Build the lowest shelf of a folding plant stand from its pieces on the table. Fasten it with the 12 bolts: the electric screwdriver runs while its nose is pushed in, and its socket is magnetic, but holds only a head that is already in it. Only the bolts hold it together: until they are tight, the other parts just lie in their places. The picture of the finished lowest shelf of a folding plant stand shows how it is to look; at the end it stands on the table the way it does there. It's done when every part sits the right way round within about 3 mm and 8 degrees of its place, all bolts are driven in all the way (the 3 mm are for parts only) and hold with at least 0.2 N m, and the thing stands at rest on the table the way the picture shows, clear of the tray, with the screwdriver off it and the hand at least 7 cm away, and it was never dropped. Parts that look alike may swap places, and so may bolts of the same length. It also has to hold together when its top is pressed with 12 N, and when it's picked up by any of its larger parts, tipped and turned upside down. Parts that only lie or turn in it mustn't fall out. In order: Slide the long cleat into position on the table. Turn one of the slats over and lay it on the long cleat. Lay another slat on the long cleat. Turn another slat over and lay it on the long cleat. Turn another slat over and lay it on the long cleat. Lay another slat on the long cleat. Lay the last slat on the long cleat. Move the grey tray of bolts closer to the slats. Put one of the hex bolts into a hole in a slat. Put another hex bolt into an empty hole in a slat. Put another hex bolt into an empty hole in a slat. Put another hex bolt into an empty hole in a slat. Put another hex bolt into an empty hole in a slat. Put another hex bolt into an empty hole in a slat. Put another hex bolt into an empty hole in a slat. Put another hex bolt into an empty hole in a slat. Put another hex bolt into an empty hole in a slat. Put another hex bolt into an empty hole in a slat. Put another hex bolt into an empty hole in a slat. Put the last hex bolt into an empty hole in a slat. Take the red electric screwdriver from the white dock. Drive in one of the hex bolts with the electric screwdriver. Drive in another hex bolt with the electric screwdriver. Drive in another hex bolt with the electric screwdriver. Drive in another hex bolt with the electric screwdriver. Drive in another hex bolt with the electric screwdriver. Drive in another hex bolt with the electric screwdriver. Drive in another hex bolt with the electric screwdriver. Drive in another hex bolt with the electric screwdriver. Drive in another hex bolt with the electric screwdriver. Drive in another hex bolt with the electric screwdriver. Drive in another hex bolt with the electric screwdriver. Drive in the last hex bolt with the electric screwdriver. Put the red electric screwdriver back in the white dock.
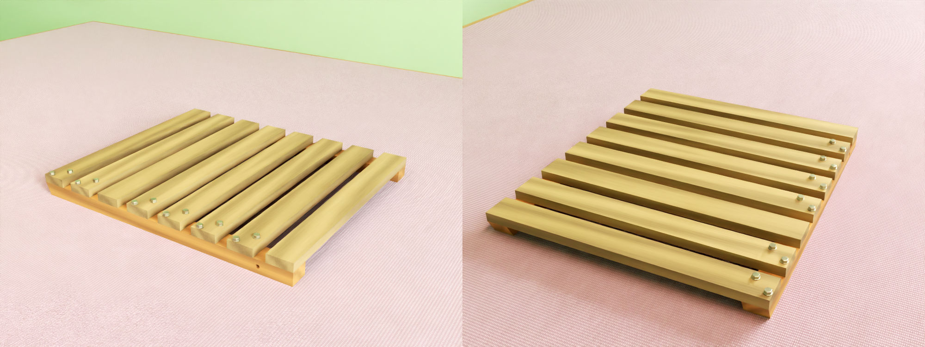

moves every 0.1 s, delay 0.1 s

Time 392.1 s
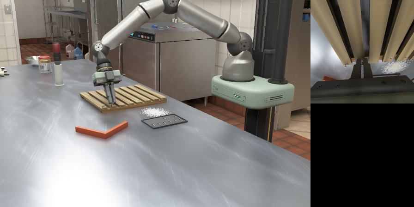C517 R457606595527587458587496549006e515506638

hold
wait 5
R500500500500500500515
R500500500500500500508
hold
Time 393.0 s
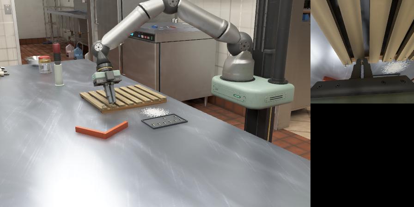C517 R457606595527587458587496549008e515506638

hold
hold
R500493500
R500484500500501500500
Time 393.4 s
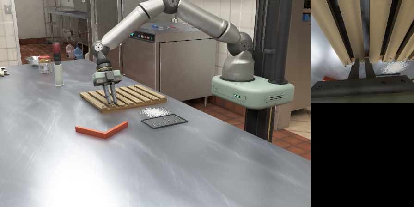C517 R457606595527587458587496549014e515506638

R503483499503506501500
R507488496505512502500
R510494494506516502500
R509499495507517502500
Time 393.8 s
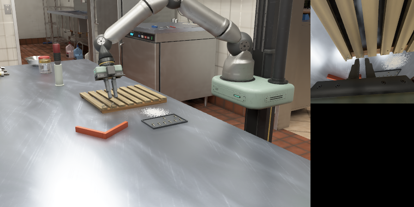C517 R459600593522589459591496540014e519499637

R508501494508517502500
R508501493508517502500e518486479
R509501494508517501500
R509501494508517501500
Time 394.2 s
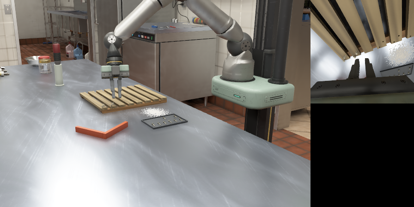C517 R463600590509593465599495514014e527492630

R509502494508516500500
R510502494508516499500
R510502494508517499500
R510501493508517499500
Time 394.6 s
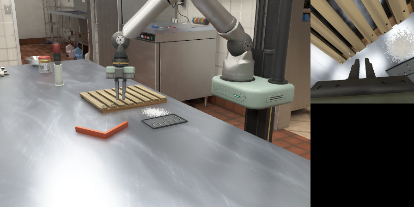C517 R468601587502597475599495488014e534488621

R509501493507517499500
R509501493507517498500
R509501493507517497500
R509502492507516497500
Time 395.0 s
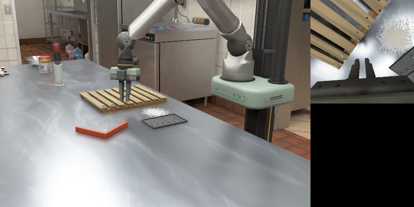C517 R472601583499599486592496462014e540488611

R509502493507516496500
R509502493507517495500
R509501492507517495500
R510502492506517495500e505512481
